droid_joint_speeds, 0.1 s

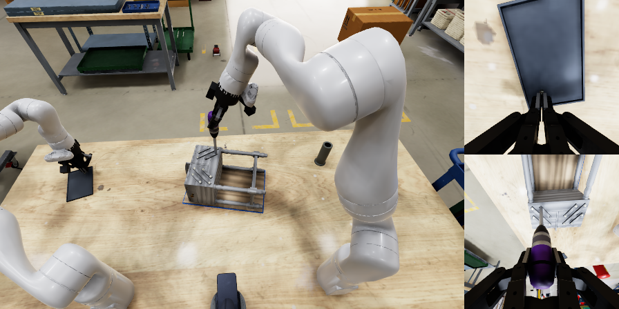R joints 65 27 55 86 -45 71 -108, 482 14 312, 9 38 -92, -97 26 1, 33. L joints -61 74 -73 85 72 75 153, 535 579 28, 0 0 -100, -12 99 0, 2. Camera -84 -5 821, 63 -4 -77, -7 -100 0

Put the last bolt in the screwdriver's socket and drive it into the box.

[0.00, 0.00, 0.00, 0.00, 0.00, 0.00, 0.00, 0.74, 0.00, 0.00, 0.00, 0.00, 0.00, 0.00, 0.00, 1.00]
